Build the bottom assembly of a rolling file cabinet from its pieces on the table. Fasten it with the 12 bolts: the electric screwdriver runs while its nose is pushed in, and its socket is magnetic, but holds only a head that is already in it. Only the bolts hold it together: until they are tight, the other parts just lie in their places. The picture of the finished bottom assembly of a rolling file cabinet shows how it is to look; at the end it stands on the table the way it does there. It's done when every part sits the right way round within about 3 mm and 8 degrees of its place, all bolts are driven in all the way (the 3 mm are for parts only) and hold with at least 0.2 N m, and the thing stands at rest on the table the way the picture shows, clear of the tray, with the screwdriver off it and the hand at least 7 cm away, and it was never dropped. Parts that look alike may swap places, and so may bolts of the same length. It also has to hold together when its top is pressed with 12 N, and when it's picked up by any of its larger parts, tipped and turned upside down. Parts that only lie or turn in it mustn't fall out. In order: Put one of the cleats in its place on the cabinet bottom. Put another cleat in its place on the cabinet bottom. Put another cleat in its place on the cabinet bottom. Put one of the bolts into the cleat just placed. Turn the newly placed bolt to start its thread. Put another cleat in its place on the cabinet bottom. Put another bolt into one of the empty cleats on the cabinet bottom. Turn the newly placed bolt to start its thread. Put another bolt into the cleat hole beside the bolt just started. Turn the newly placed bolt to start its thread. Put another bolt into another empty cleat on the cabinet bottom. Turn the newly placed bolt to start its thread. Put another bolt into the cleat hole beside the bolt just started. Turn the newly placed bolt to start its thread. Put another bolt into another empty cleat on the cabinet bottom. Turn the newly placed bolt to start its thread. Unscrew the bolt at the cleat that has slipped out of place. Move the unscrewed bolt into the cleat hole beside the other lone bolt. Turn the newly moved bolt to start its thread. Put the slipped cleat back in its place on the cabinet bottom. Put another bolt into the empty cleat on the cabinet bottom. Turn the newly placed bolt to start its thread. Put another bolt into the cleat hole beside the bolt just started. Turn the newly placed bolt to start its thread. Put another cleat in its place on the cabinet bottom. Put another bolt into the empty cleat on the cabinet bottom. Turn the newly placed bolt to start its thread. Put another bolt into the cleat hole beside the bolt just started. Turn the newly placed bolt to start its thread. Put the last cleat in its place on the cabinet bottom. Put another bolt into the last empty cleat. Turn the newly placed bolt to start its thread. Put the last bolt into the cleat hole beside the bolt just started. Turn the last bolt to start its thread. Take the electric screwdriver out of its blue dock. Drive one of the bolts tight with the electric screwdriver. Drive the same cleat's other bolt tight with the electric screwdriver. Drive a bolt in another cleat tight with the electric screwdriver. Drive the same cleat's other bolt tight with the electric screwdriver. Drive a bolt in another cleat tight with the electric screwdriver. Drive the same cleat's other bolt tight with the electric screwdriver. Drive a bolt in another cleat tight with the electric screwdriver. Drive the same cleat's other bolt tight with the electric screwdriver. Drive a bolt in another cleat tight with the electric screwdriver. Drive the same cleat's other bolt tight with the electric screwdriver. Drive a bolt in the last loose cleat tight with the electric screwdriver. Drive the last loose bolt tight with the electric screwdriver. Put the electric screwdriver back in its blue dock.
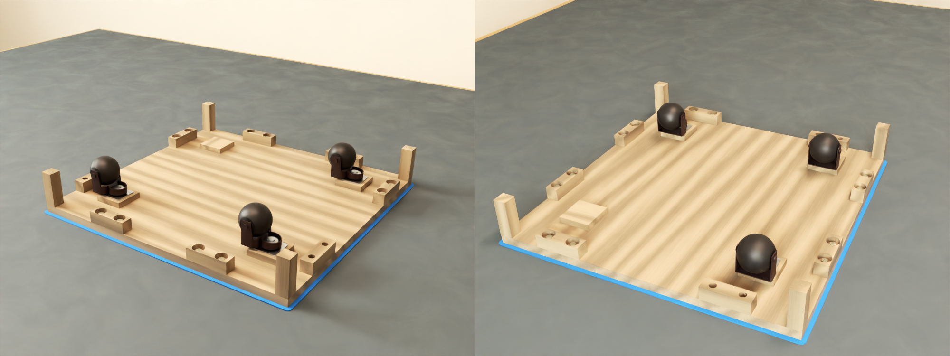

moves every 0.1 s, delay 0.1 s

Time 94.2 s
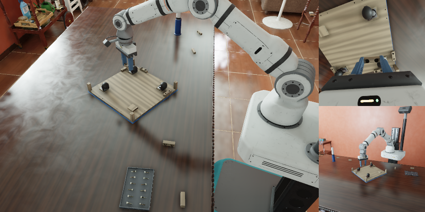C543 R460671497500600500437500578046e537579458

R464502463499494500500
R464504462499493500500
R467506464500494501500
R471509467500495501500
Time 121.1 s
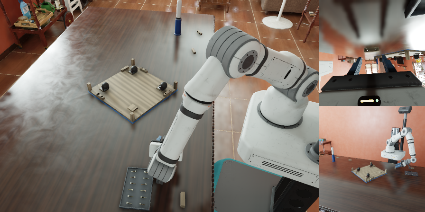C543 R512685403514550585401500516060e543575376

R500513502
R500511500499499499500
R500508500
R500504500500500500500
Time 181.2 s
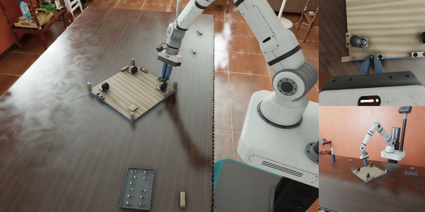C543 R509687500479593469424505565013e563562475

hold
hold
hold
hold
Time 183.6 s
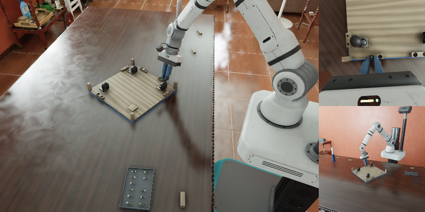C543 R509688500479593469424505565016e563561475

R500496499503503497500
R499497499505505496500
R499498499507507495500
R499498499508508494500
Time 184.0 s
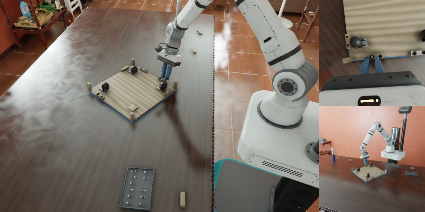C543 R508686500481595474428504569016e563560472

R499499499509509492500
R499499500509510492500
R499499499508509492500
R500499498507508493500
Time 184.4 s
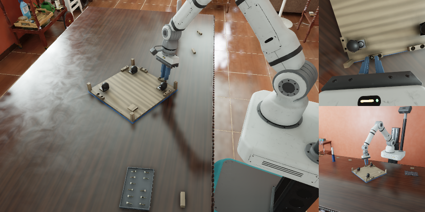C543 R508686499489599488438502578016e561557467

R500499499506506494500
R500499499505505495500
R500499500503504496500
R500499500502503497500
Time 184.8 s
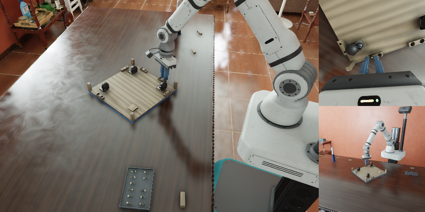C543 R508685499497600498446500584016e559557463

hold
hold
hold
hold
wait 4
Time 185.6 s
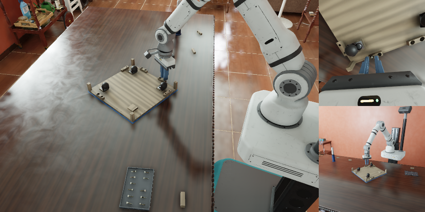C543 R508685499500600499448500585016e558557462

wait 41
R500500500500500500494
R500501500
R500502500500500500494
R500502500500500500496
R500502501500500500497
R500502501
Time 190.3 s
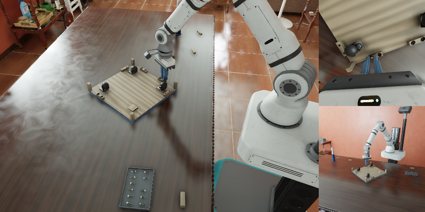C543 R508686499500600499448500585005e558557463

R501502500500500500497
hold
R500501500
R500502500
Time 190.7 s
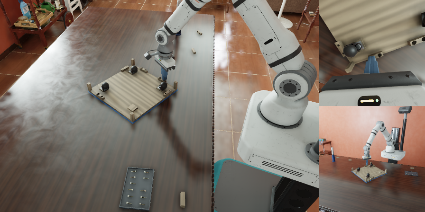C543 R508687499500600499448500585000e558558463

R500502500
R500501500
R500500500
hold
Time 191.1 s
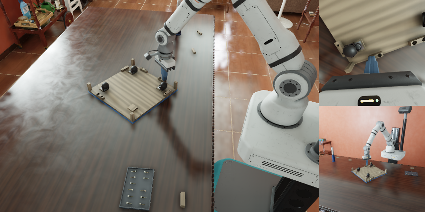C543 R508687499500600499448500585000e557558463

hold
hold
hold
hold
hold
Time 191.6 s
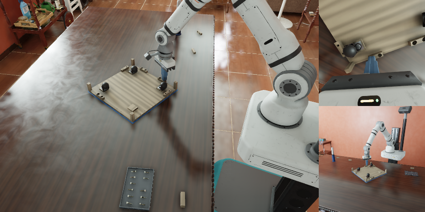C543 R508687499500600499448500585000e557558463

hold
hold
hold
hold
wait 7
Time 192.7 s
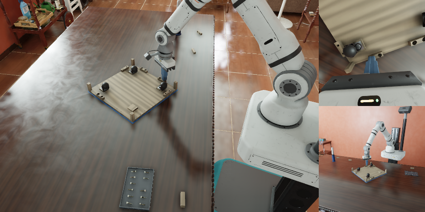C543 R508687499500600499448500585000e557558463

hold
R500501500
R499501499
R499502499500496500500
R499502499500479500500
R500502499500462500500
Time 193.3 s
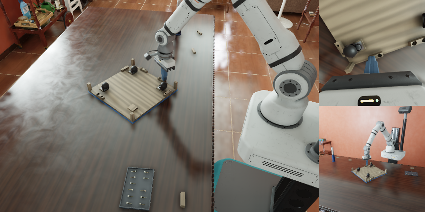C543 R508687499500600500443500582000e557558463

R500502499500454500500
R500502499500453500500
R500502499500453500500
R500502499500452500500
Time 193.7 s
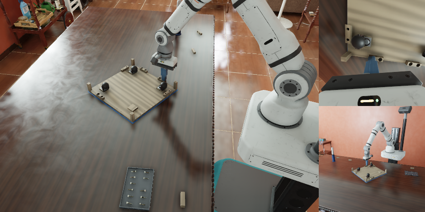C543 R508687499500600500408500538000e557558463

R500502500500452500500
R500502500500453500500
R500502500500453500500
R500502500500457500500
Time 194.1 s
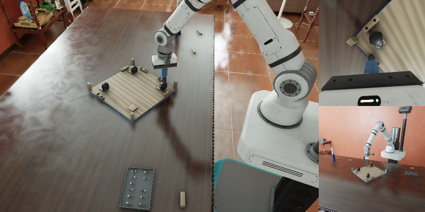C543 R507687499500600501407500462000e557558463

R500502500500473500500
R500502500500495500500
R501502500500522500500
R501502500500542500500
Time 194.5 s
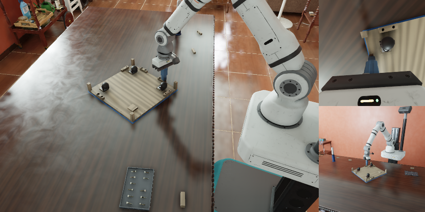C543 R507687499500600501423500437000e557558463

R501502500500551500500
R500502500500553500500
R500502500499554500500
R500502500499554500500
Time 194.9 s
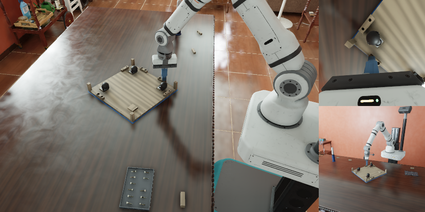C543 R507687499500600500400500509000e557558463

R501502500500553500500
R501502499500553500500
R500502499500553500500
R500501500500553500500
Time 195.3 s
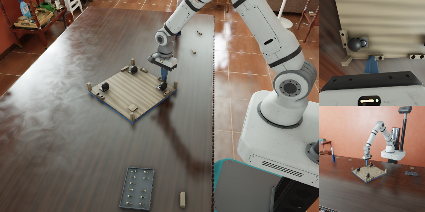C543 R508687499500600500436500577000e557558463

R500501500500553500500
R500501500499553500500
R500501500499553500500
R500501500500553500500
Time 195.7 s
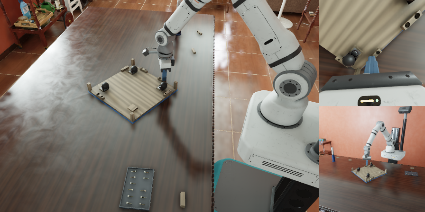C543 R508687499499600499508501600000e557558463

R500501500500553500500
R499501499500553500500
R500501500500553500500
R500501500500553500500
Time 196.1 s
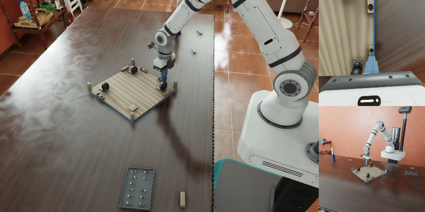C543 R508687498499600500569501572000e557558463

R500501500500553500500
R500501500500553500500
R500501500500553500500
R500501500500552501500
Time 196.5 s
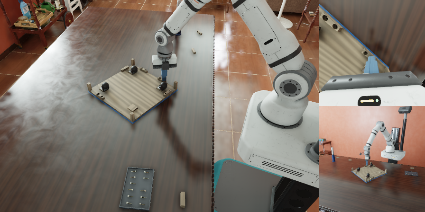C543 R507687498499600500600501493000e557558463

R500501500500552501500
R500502500500553500500
R500502500499553500500
R500502500500553500500
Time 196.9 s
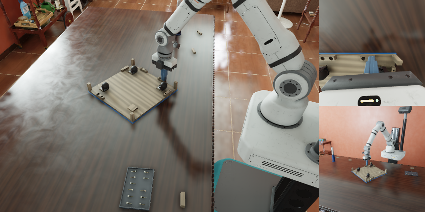C543 R507687498499600501566501425000e557558463

R501502500500553500500
R501502500500552500500
R501502500500552500500
R500502500500548500500
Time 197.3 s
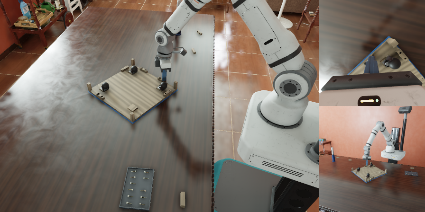C543 R507687499500600501495501400000e557558463

R500502500500529500500
R500502500500510500500
hold
hold
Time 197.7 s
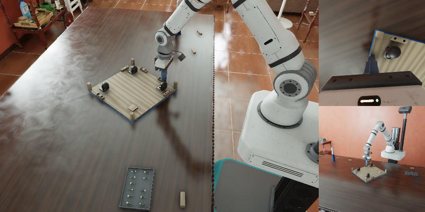C543 R507687499500600501460501408000e557558463

hold
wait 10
R500501500
R500499500500500500514
R500498500
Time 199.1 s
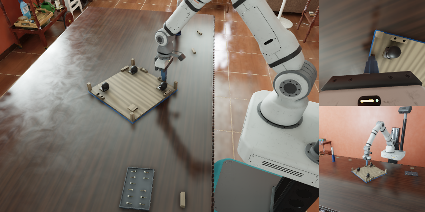C543 R507687499500600501460501408000e557558463

hold
hold
hold
hold
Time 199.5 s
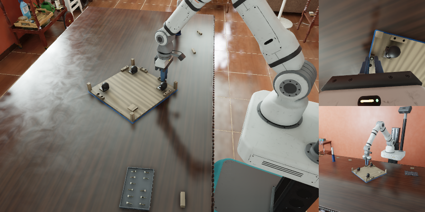C543 R507687499500600501460501408014e557558463

hold
R500501500
R500503500
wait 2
R500500500500500500495
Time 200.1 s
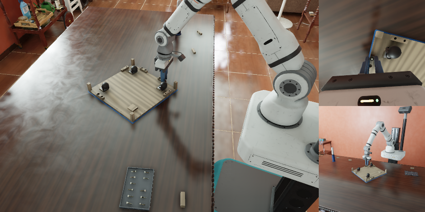C543 R507688499500600501460501408014e557558463

hold
R500500500500500500495
hold
R501499500500500500497
hold
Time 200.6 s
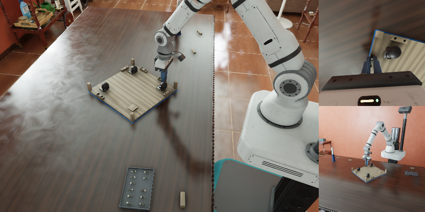C543 R507688499500600501460501408008e557558463

R500500500
hold
hold
R500500500500500500497
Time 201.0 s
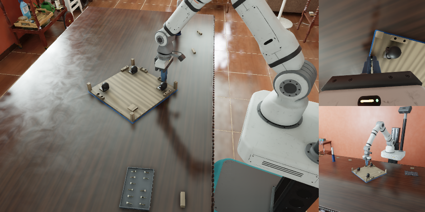C543 R507688499500600501460501408005e557558463

R500500500500500500504
hold
hold
hold
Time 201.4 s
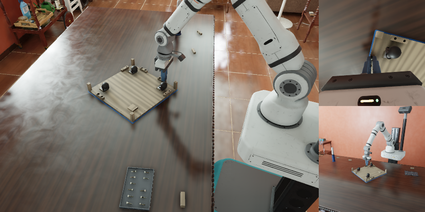C543 R507688499500600501460501408005e557558463

hold
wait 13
R500499500
hold
R500498500
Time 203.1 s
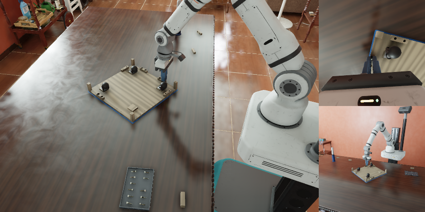C543 R507688499500600501460501408005e557558463

hold
R500500500
hold
hold
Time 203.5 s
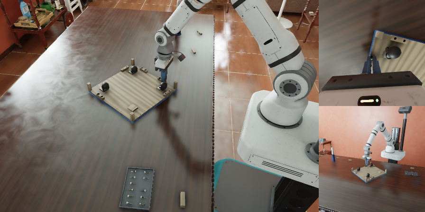C543 R507688499500600501460501408005e557558463

hold
hold
hold
hold
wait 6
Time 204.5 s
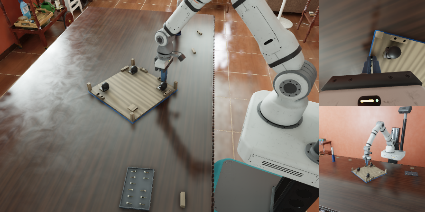C543 R507688499500600501460501408005e557558463

R500500500500500500514
R500500500500500500508
hold
hold
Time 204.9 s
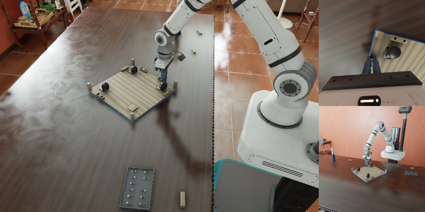C543 R507688499500600501460501408006e557558463

hold
R500498500
R500496500
R500495500
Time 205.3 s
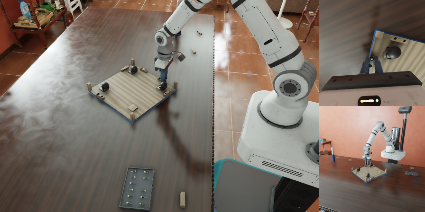C543 R507687499500600501460501408013e557558463

R501495500
R500495500
R500495499500499500500
R500497499500485500500
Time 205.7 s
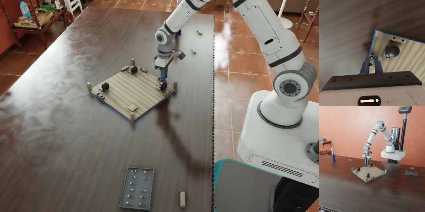C543 R507685499500600501460501408013e558557462

R500499500500465500500
R500500500500453500500
R500500500500450500500
R500499500500450500500
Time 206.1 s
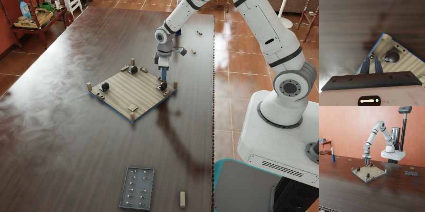C543 R507685498500600501511501401013e558557462

R500499500500450500500
R500500500500450500500
R500500500500450500500
R500500500500449500500
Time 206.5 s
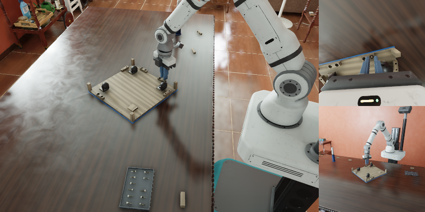C543 R507685498499600501575501434013e558556462

R500500500500449500500
R500500500500450500500
R501500500500451500500
R501499500500465500500
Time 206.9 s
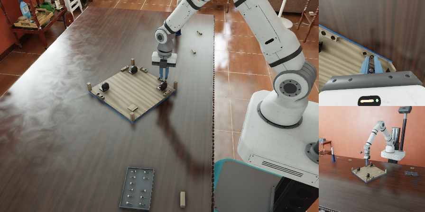C543 R507685498499600500600501503013e558556462

R500499500500484499500
hold
hold
hold
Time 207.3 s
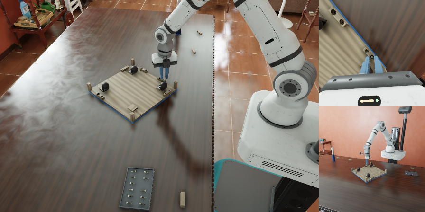C543 R508685498499600500596500526013e558557462

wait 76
R501499501
R503496504500498501500
R506494508501495501540
R509494514502492501540
